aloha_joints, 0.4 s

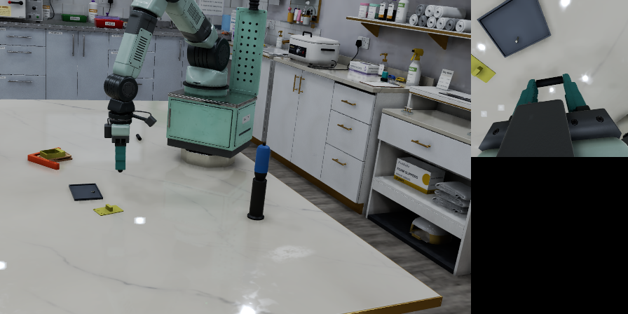R joints 5 48 -5 112 15 21 35, 431 -98 80, -2 3 -100, -85 -53 0, 48. Camera 1778 731 598, -90 -32 -29, -36 93 10
[0.092, 0.844, -0.094, 1.960, 0.260, 0.370, 0.613, 0.51]

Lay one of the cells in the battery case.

[0.283, 0.838, -0.132, 1.967, 0.320, 0.372, 0.609, 0.48]
